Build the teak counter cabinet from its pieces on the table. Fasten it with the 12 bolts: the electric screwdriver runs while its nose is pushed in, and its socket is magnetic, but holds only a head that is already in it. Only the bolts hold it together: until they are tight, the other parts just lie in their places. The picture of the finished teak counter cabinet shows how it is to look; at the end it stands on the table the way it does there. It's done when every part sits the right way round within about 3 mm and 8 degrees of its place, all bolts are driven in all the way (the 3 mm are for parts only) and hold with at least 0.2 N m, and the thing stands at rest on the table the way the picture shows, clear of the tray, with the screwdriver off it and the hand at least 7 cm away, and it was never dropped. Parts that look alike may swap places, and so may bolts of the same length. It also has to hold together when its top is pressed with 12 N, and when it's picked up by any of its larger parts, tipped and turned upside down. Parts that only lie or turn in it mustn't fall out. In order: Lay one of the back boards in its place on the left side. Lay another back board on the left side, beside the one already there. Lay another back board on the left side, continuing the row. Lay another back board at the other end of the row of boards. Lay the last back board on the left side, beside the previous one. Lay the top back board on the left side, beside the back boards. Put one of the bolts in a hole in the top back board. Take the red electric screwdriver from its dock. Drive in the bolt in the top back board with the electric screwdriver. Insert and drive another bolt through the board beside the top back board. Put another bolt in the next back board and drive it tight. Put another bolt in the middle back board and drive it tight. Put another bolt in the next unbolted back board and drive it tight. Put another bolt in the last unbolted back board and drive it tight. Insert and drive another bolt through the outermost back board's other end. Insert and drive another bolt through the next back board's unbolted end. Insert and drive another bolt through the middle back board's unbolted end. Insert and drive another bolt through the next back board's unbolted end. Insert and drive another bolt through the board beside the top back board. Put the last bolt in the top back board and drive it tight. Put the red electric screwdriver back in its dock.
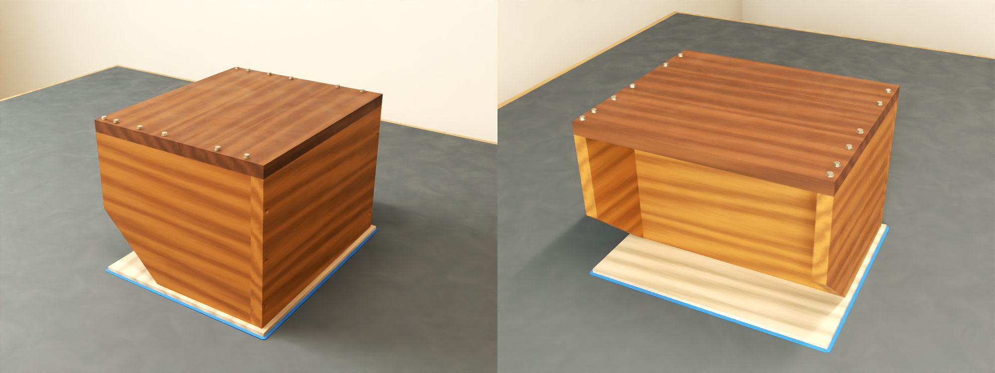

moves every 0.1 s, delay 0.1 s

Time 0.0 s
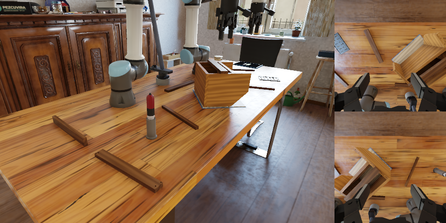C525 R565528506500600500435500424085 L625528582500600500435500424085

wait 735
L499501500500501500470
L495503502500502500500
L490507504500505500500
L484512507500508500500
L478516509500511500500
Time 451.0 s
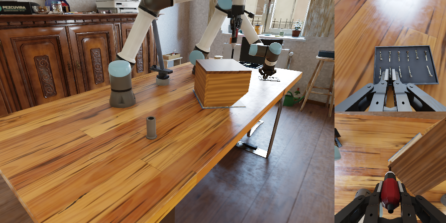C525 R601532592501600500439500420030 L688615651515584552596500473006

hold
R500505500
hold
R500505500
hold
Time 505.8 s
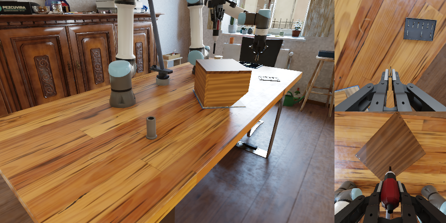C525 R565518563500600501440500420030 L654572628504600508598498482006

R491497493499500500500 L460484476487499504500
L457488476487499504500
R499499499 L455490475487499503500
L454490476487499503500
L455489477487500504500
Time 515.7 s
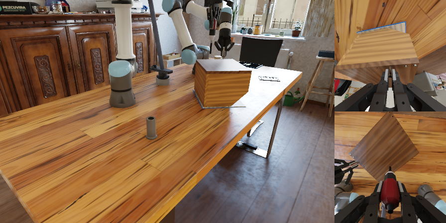C525 R560518559499600500440499420030 L588562593490583445599503486006

hold
L500501499
L500501499497500501500
L500502500492500502500
L500503502487500502500
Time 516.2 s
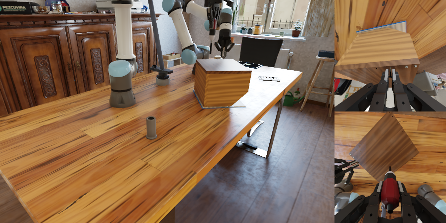C525 R560518559499600500440499420030 L588562593489581443599503485006

L500502502486500502500
L500502503485500503500
L500501503485500503500
L500501502489500502500
L500501501
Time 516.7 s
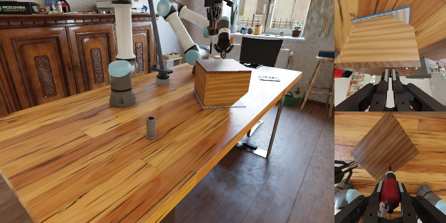C525 R560518559499600500440499420030 L588563595486564424599504485006

L500501500
hold
hold
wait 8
L500500500500500500514
L500500500500500500507
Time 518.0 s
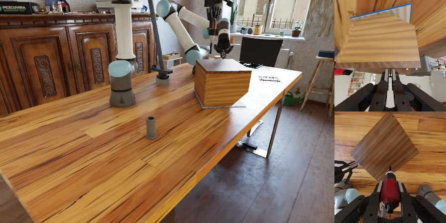C525 R560518559499600500440499420030 L588564595486562423599504484006

hold
hold
hold
hold
hold
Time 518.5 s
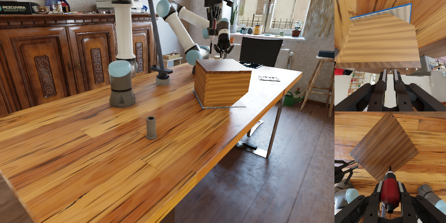C525 R560518559499600500440499420030 L588564595486562423599504484013

hold
hold
hold
hold
hold
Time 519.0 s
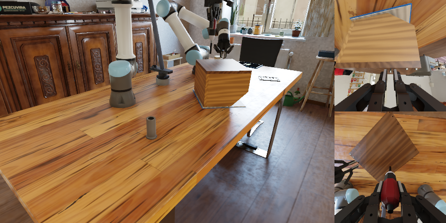C525 R560518559499600500440499420030 L588564595486562423599504484013

hold
hold
hold
hold
hold
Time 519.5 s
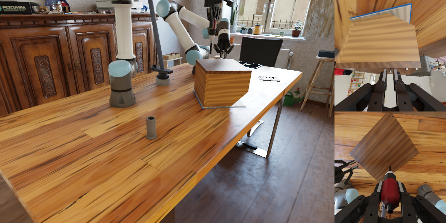C525 R560518559499600500440499420030 L588564595486562423599504484013

hold
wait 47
R502499502 L500498501
R505500506 L500495502
R510501511 L504494504501500500500
R516501516 L509494507503500500500
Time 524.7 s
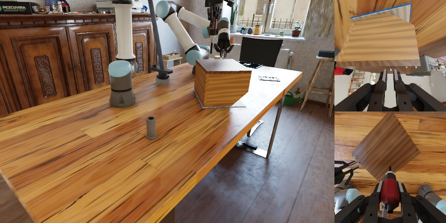C525 R562518561499600500440499420030 L588562595486562423599504485013

R522501523 L517495510506500499500
R528502530 L525497513509501498500
R531503534 L533502517512501498500
R532504534 L540507520514500498500
R531506533 L545511522516500497500
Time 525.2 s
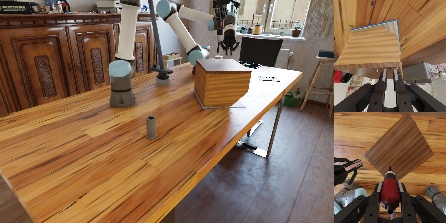C525 R575519575499600499440499420030 L601561602487573433599503485013

R528508530 L546512521517500497500
R523509526 L545511520517500497500
R518510520 L545512520517501496500
R512511514 L546512521518501496500
R506511508 L547511521518500496500
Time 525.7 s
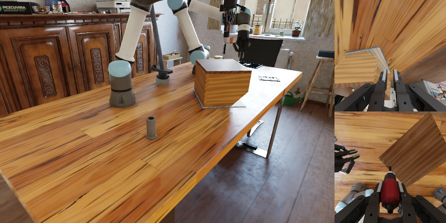C525 R588524589499600499440499420030 L625568614491590458599503484013

R502509504 L548511521518500496500
R500507500 L547512520517500496500
R500504499 L547515520517500496500
L546517518517500495500
L546520518518500495500
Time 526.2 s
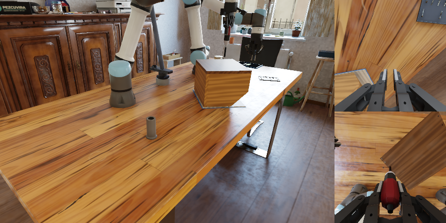C525 R589528590499600500440499420030 L651574625496599488599502485013

L542521518517500496500
L541524519517500496500
L542527520517501496500
L542528520517501495500
L541527518517500495500
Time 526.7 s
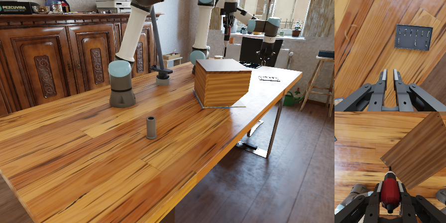C525 R589528590499600500440499420030 L674587636501598518599502484013

L541527517518500496500
L540527516517501496500
L535527514515501496500
L529527512513501496500
L521524509510501496500
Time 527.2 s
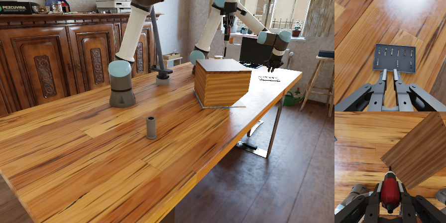C525 R589528590499600500440499420030 L694601645507589546599501484013

L515521506507500497500
L508516503504500498500
L502511501
L500506500
hold
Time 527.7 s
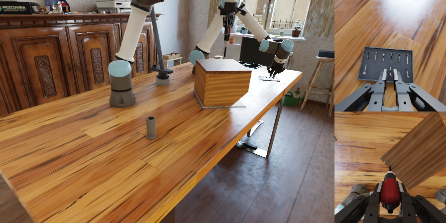C525 R589528590499600500440499420030 L700610647509584554599500484013

hold
hold
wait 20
L500502500
L500503500500501500500
L500505501
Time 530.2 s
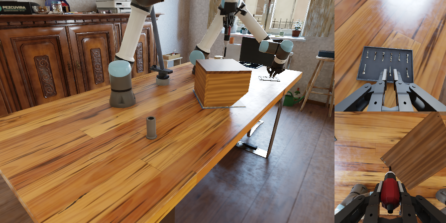C525 R589528590499600500440499420030 L700610647509584554599500483013

L500505501500501500500
L500506501500501500500
L500505501
L500505501500501500500
L500503500
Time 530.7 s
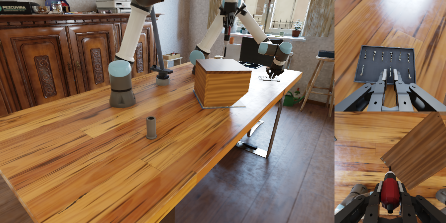C525 R589528590499600500440499420030 L700613648510584554598500481013

L500503500
L500503500
L500503500
L500503500
L500503500
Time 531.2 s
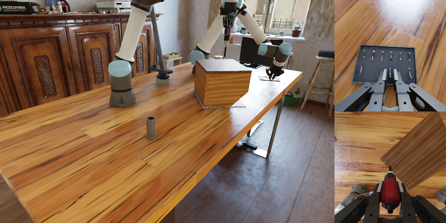C525 R589528590499600500440499420030 L700615648511584554598500481013

L500500500
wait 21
L500500500500500500493
L500500500500500500493
L500500500500500500488
hold
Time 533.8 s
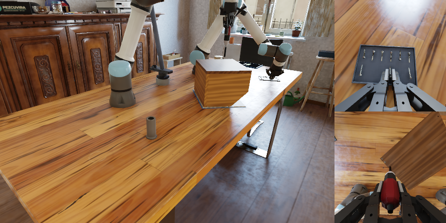C525 R589528590499600500440499420030 L700615648511584553598500481006

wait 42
R499499501
R497499502
R496499502
R497500502
R498500502
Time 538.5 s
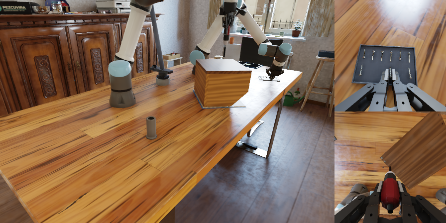C525 R588528591499600500440499420030 L700615648511584554598500481006

hold
hold
hold
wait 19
R500501499
R499503499
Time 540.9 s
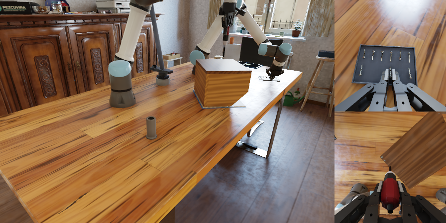C525 R588528592499600500440499420030 L700615648511584554598500481006

R499505500
R500505500
R500505500
R500506500
hold
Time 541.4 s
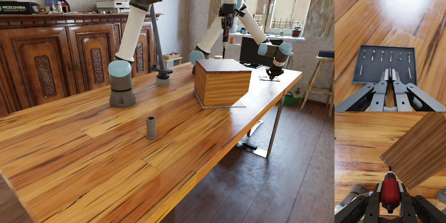C525 R587530591500600500440500420030 L700615648511584553598500481006

hold
hold
hold
R500504500
hold
